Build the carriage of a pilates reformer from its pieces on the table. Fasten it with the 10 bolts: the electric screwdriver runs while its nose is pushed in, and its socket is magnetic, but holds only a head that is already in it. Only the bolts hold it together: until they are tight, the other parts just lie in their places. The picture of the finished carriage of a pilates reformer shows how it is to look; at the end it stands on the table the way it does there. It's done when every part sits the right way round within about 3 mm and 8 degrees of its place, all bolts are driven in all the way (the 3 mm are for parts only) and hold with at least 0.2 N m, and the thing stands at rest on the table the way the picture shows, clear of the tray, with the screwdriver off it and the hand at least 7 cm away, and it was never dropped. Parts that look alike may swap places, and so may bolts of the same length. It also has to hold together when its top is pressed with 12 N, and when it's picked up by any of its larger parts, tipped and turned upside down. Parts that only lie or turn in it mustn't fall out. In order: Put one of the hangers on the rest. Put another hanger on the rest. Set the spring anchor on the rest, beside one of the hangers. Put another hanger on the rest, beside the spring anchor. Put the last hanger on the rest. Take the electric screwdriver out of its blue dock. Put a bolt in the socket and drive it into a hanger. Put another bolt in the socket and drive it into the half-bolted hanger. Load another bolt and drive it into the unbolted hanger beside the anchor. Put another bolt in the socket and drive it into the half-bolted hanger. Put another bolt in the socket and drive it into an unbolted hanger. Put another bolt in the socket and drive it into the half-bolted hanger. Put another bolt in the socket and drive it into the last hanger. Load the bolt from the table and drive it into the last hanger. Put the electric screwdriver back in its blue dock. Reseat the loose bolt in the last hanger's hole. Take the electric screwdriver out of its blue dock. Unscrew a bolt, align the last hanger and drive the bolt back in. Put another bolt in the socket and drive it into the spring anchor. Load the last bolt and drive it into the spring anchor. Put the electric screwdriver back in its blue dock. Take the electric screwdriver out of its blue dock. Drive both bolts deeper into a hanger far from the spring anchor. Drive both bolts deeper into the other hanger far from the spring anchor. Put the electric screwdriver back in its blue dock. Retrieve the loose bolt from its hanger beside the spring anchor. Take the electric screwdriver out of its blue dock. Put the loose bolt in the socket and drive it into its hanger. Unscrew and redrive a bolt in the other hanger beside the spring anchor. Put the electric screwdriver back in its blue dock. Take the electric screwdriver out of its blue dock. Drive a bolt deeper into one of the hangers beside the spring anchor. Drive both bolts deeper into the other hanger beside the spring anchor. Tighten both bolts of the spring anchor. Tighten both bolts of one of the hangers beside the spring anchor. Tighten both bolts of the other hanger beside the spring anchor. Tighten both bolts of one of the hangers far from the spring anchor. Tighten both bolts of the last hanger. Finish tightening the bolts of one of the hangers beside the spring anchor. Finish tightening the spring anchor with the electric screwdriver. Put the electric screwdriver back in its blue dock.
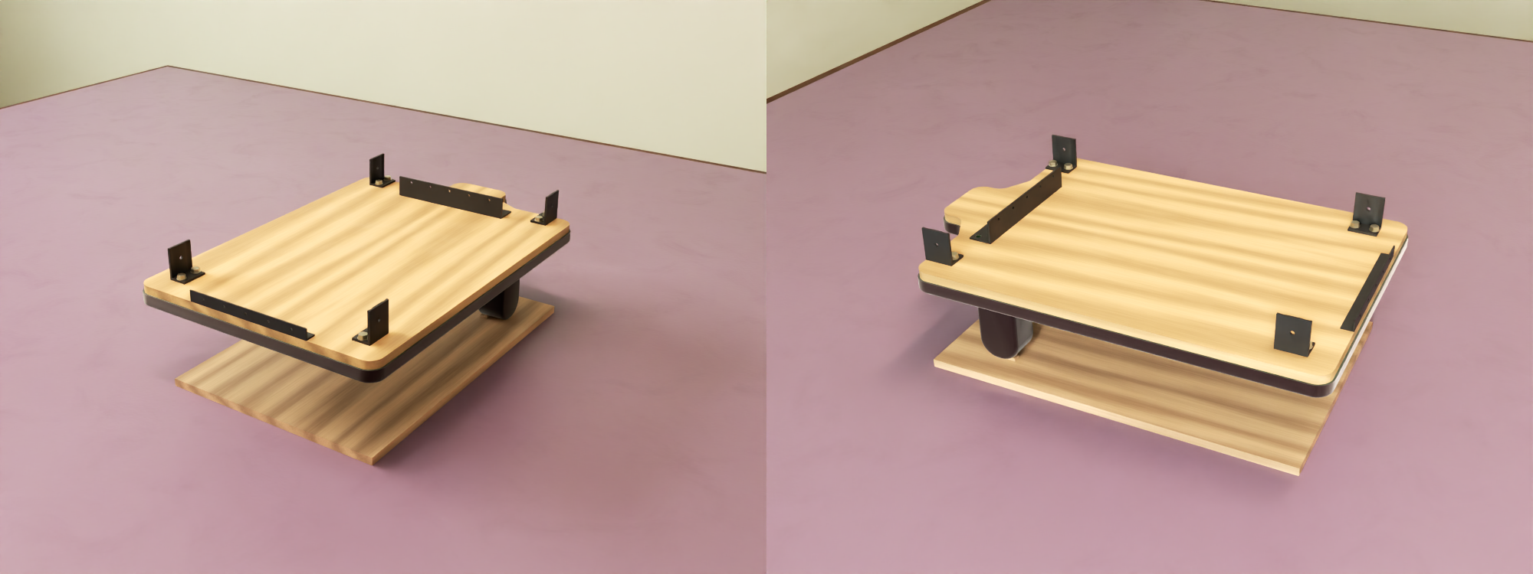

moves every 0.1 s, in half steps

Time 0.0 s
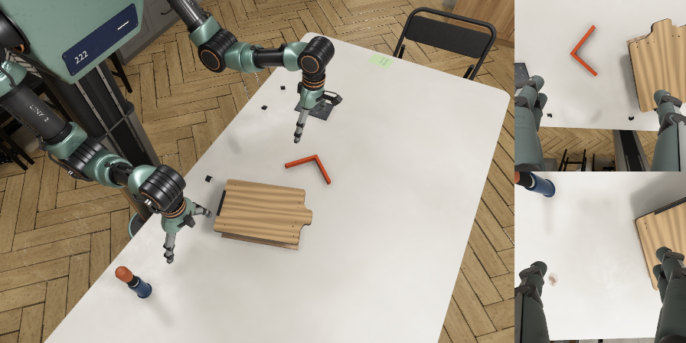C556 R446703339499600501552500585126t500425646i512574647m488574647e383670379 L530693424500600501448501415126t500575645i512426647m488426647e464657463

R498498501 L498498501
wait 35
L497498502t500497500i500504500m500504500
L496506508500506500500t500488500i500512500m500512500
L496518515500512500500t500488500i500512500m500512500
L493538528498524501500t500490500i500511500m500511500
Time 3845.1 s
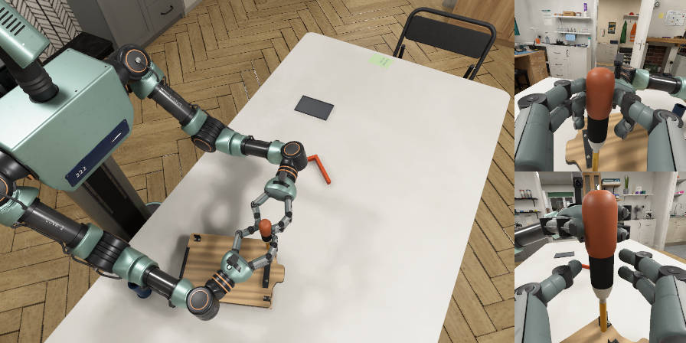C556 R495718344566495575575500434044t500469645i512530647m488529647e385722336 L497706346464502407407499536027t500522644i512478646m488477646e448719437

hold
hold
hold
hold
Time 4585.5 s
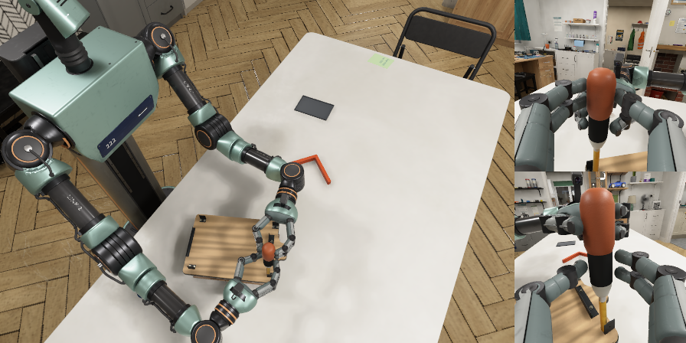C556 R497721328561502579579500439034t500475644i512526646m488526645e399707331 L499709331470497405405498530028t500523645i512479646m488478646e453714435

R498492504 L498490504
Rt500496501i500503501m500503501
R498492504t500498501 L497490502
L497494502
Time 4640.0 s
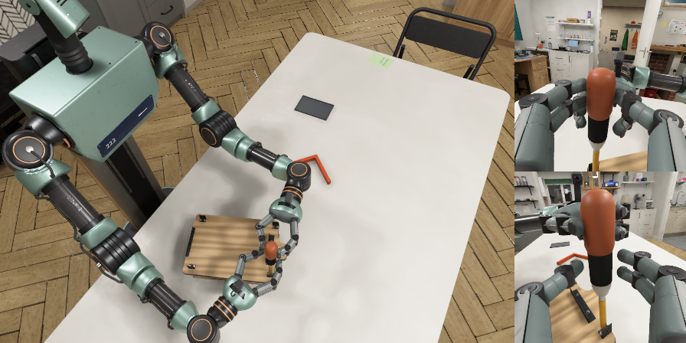C556 R497719327566504575575500434038t500472646i512527647m488527646e396711332 L500707331465497406406497535028t500523644i512478646m488478646e457710434

R489498506t500505500i500495500m500495500
R495498504t500505500i500495500m500496500 L495496504
Rt500505500i500495500m500496500
Rt500505500i500495500m500496500
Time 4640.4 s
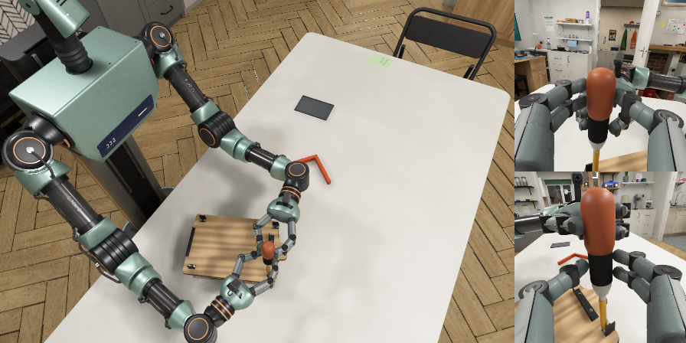C556 R496719328566503575575500434028t500478646i512522647m488522646e395712333 L499707331464496407407498536028t500523644i512478646m488478646e457710434

Rt500501500i500500499m500495500 L497496502
Rt500508497i500494498m500495498
Rt500521491i500484494m500485495
Rt500532483i500475490m500477490
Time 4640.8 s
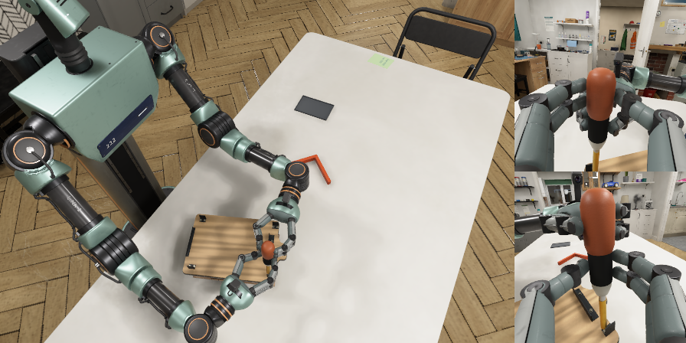C556 R496719328566503575575500434024t500480645i512521646m488521646e395712333 L499707331464496407407498536028t500523644i512478646m488478646e457710434

Rt500532482i500473489m500475489
Rt500532483m500474489
hold
hold
hold
hold
hold
hold
hold
hold
Rt500531483
hold
hold
hold
hold
hold
hold
hold
hold
hold
Li500526490
hold
hold
hold
Li500526489
Rm500474489
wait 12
Rt500531484
hold
hold
hold
hold
hold
hold
hold
hold
hold
hold
R497498502 L497498502
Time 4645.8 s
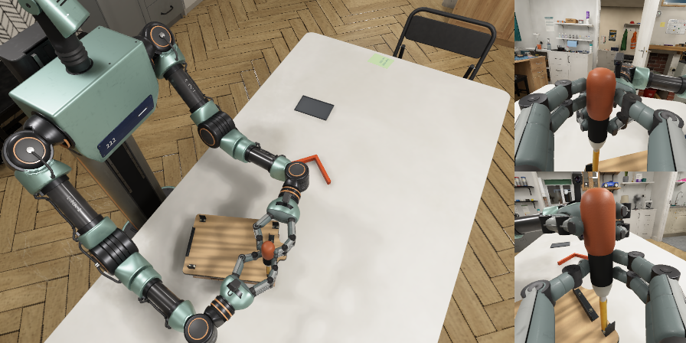C556 R496719328566503575575500434023t500481645i512520646m488520646e395712333 L499707331464496407407498536028t500523644i512478646m488478646e457710434

R496500501
R496502501 L496500501m500526490
R497502502 L497500502
R498502504 L498502504
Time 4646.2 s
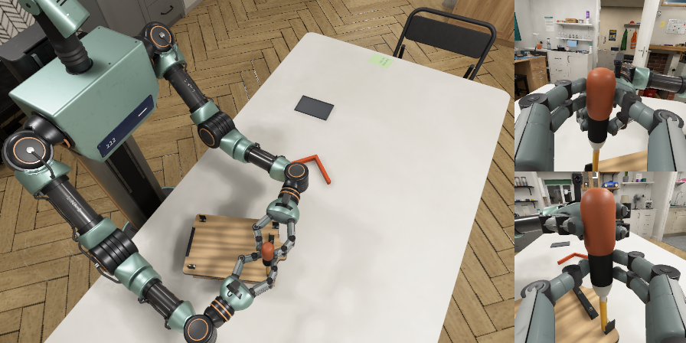C556 R496720327566503575575499434023t500481645i512520646m488520646e395712333 L498708330464496407407498536028t500523644i512478646m488478646e456710434

R498502504 L498502504
R498502504 L498502504
R497502502 L498500504
L498500504
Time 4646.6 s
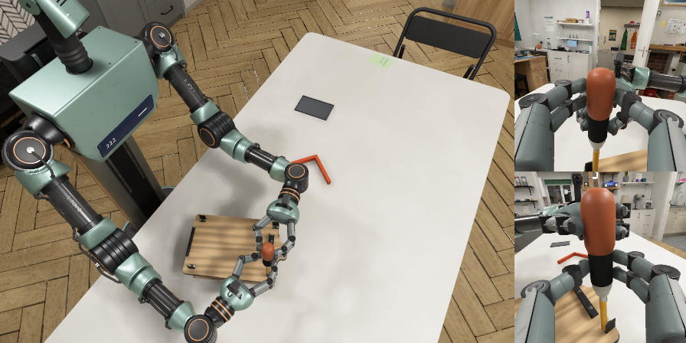C556 R496721328566503575575499434023t500481645i512520646m488520646e395712333 L498709331464496407407498536028t500523644i512478646m488478646e456711434

R498502501 L497502502
R498506501m500473488 L500506503
R498510501 L500510503m500526489
R500512503 L500512503
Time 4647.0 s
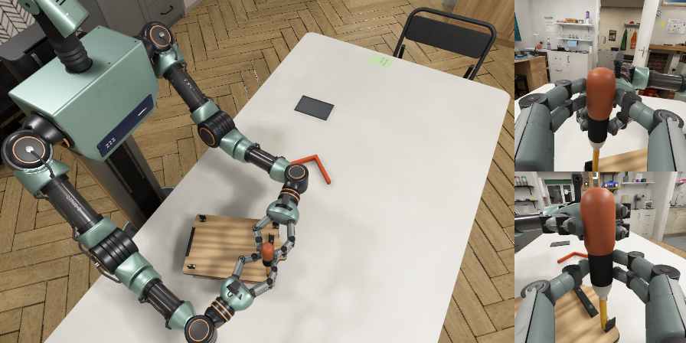C556 R496722328566503575575499434023t500481645i512520646m488520646e395712333 L498710331464496407407498536028t500523644i512478646m488478646e457710434

R498512501 L500512503
hold
R497506500 L501506502
R497502500 L500502500
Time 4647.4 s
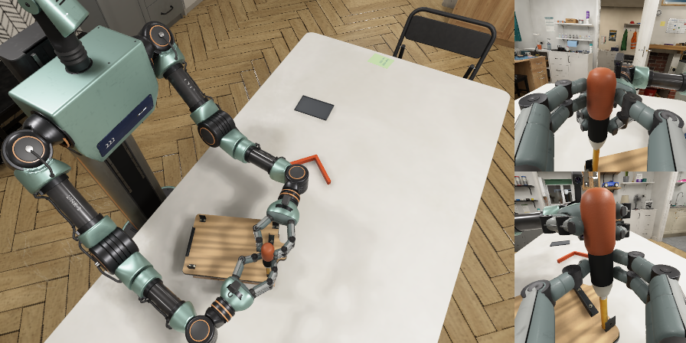C556 R496722328566503575575499434022t500482644i512521647m488521646e396712333 L499710331465496407407498535028t500524645i512479646m488479646e457710435

R498496501i500472488 L498494501i500525490m500525490
R497494502 L498494504
Rt500530484 L498494504
R497496502
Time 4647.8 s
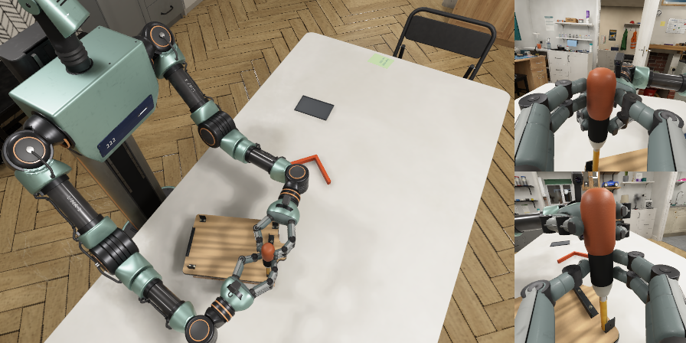C556 R496722328566503575575500434023t500481644i512521646m488521646e395712333 L499710331464496407407498536028t500523645i512479646m488478646e457710434

hold
hold
hold
hold
